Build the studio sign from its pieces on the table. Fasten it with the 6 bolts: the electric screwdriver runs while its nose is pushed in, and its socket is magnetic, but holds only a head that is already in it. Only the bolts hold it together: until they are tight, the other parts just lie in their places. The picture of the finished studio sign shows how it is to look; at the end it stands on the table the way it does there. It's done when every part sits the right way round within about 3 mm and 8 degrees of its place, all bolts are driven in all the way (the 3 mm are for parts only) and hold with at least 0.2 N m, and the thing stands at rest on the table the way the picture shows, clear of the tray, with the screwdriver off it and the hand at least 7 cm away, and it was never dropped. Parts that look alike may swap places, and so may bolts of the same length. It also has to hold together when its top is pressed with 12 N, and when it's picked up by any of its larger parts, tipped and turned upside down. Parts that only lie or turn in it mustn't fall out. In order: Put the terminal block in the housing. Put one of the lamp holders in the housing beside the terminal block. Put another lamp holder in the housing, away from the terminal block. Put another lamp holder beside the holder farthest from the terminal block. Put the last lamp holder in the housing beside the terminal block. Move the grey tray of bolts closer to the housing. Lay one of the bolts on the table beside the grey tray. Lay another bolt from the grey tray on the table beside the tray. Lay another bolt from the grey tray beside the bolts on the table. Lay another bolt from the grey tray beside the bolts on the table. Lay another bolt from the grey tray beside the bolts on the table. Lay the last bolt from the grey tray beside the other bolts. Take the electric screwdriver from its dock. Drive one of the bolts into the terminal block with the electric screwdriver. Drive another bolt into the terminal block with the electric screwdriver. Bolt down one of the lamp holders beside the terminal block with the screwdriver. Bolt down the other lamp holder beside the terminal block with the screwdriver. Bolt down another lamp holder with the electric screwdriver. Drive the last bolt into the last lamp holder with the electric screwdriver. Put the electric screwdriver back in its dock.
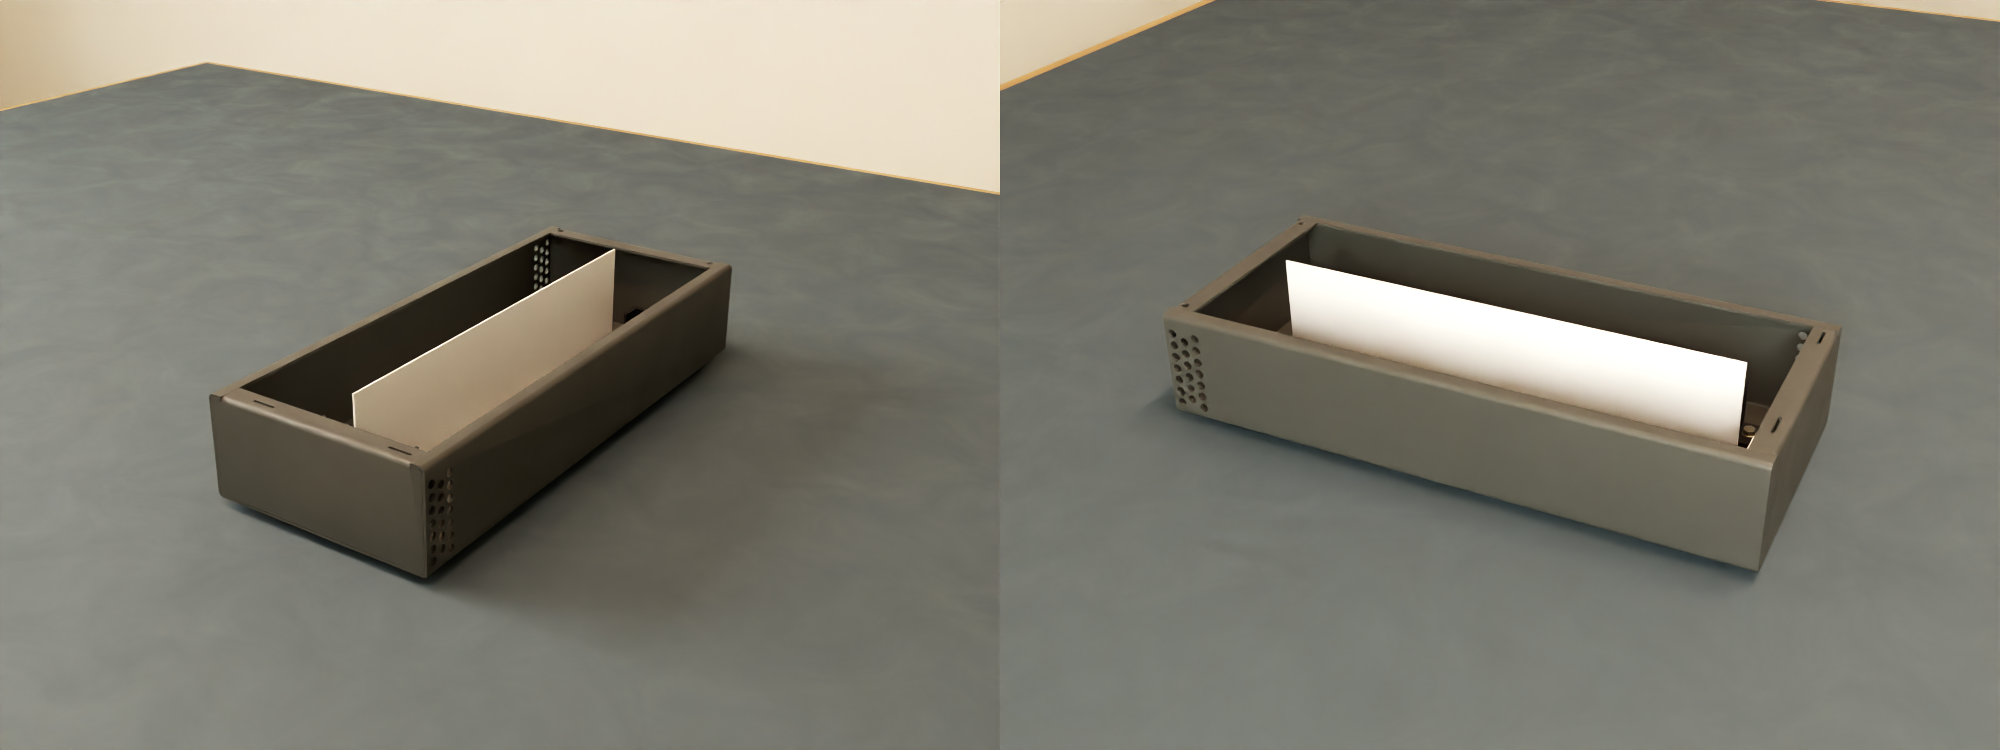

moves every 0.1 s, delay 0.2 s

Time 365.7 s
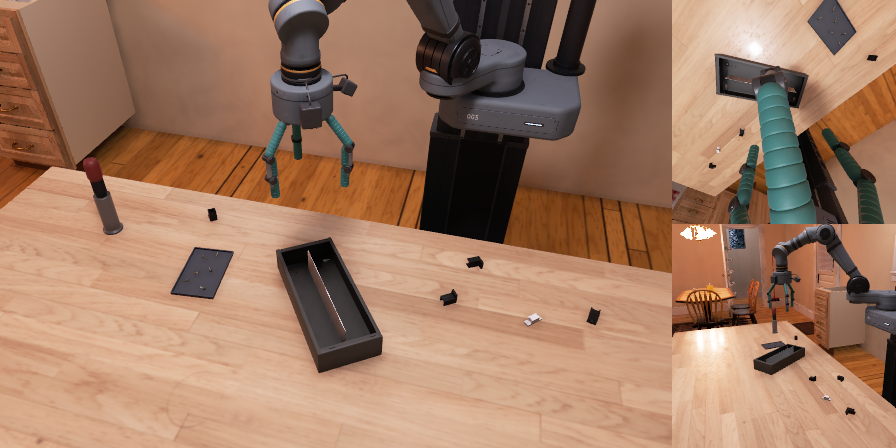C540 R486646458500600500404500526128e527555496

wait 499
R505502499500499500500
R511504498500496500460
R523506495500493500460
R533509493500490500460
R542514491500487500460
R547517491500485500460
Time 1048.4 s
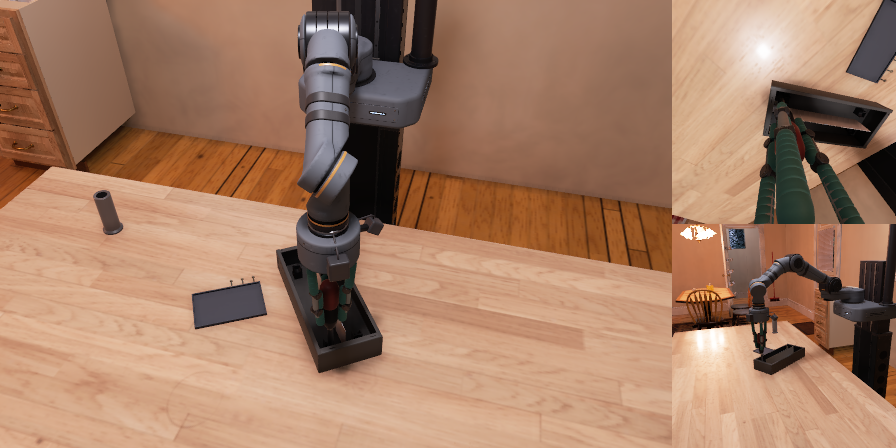C540 R496687415500600499404500527031e496587468

R500492499
R500486500
R500479501
R500479502
R499483501
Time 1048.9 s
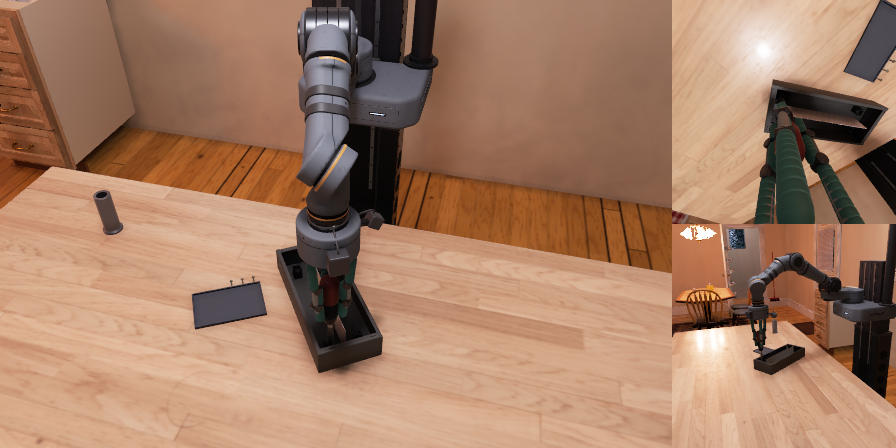C540 R496682415500600499404500527031e496584470

R499489500
R499494500
hold
hold
hold
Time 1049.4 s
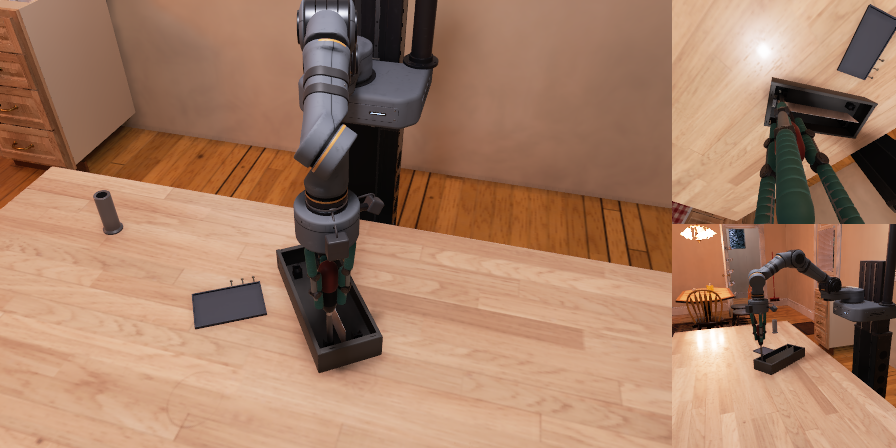C540 R496676415500600499404500527031e496581471

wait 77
R500497500
R500493500
R500486501
R501479502
R498475506498502498500
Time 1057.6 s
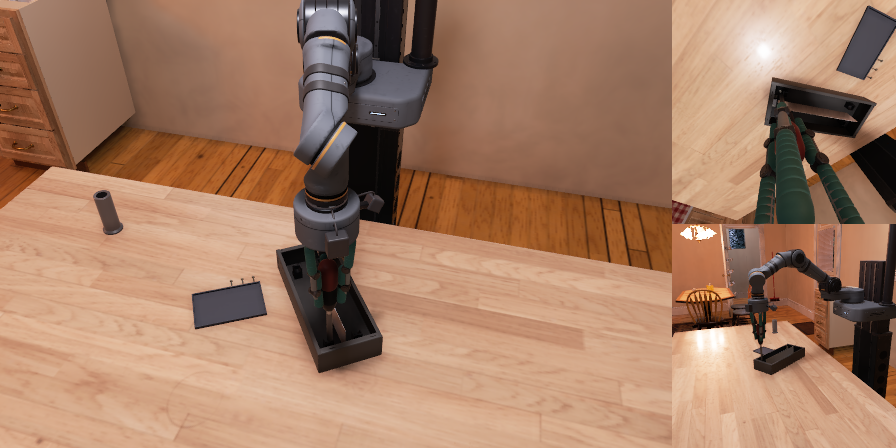C540 R496675415500600499404500527031e496581472

R490476512496505496500
R479483521494508493500e480469530
R470491530492511489500
R465499535491513487500
R462504538492515485500
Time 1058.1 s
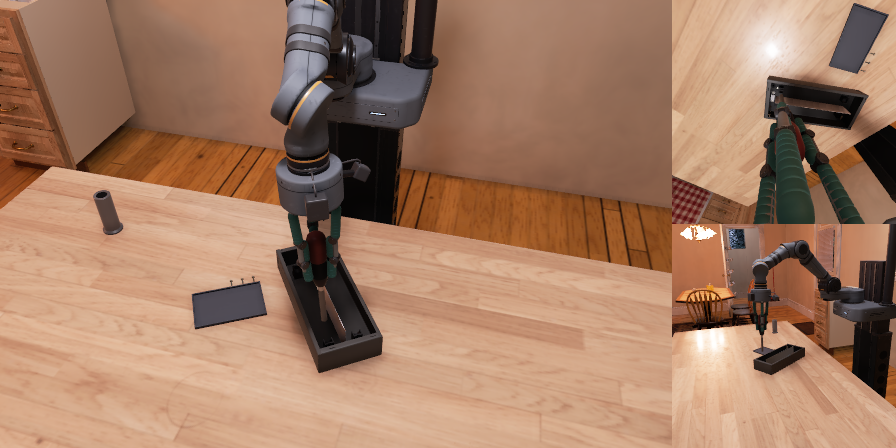C540 R490665422507599491407510534031e492570481

R462508540492516484500
R462510541492517484500
R463511542493517483500
R465511544493517483500
R467513543493518483500
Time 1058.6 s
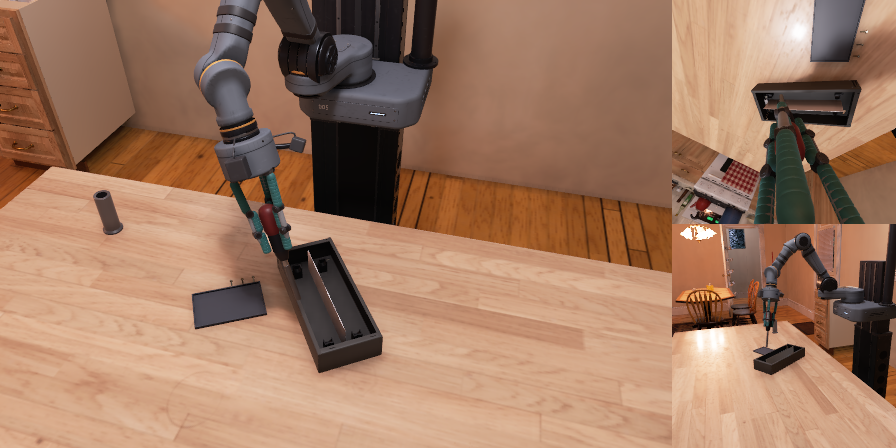C540 R469669445530590467430544557031e465559505

R467515542494519483500
R469518541494520482500
R470520541493520483500
R472522541493520484500
R475524542492520484500
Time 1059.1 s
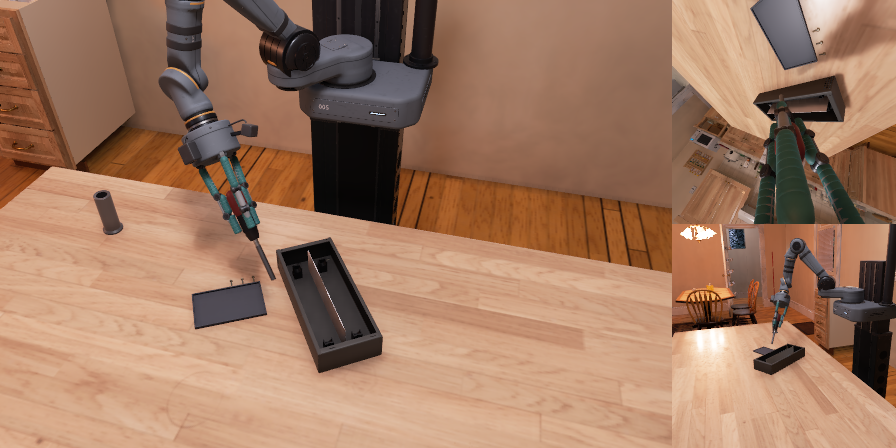C540 R453677465540574446467567567031e441564515

R478527542492519484500
R479528542492519484500
R480530542491518484500
R480532541490517485500
R483532536490515486500
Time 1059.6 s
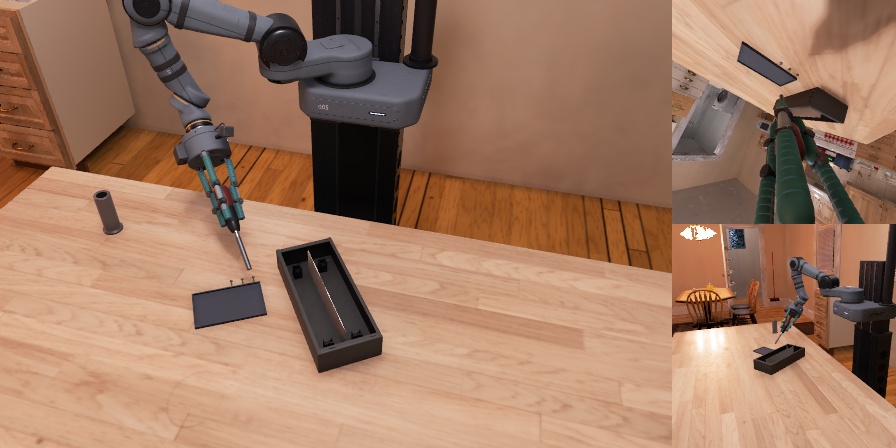C540 R440691487534552422514580559032e405591539

R486530527492513488500
R491526517495509491500
R495521508497505495500
R498515501499503498500
R499510498
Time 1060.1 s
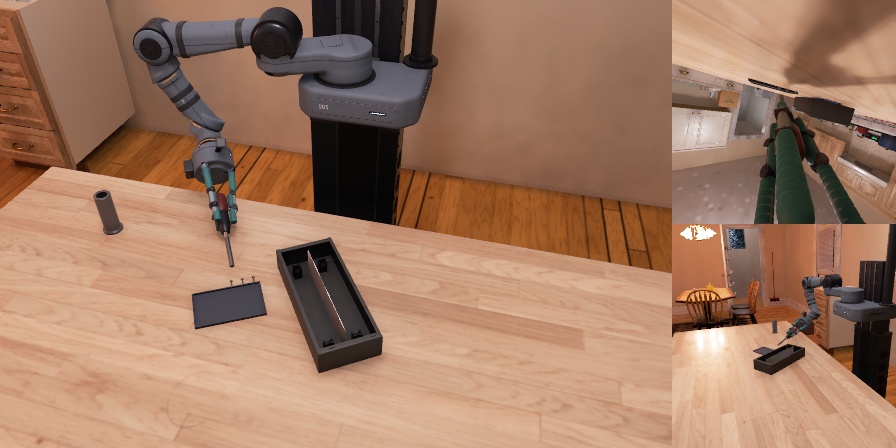C540 R433707502524530408544582538031e394630573

hold
R500501499
R500500500
hold
hold
